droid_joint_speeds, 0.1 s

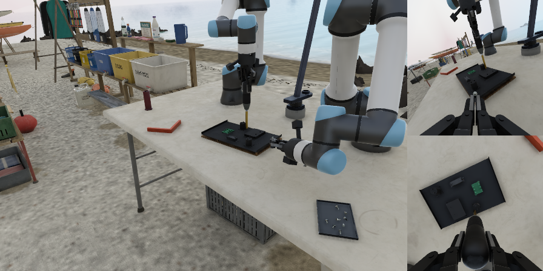R joints 39 -4 112 108 90 54, 322 -36 223, 0 0 -100, -26 -97 0, 36. L joints -24 26 116 69 41 -5, 471 259 96, -26 -95 -19, -90 31 -31, 2. Camera 1263 898 590, -54 -73 -41, -79 61 -6

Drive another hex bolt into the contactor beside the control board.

[0.00, 0.00, 0.00, 0.00, 0.00, 0.00, 0.76, 0.18, 0.33, -0.09, -0.63, -0.18, 0.23, 1.00]
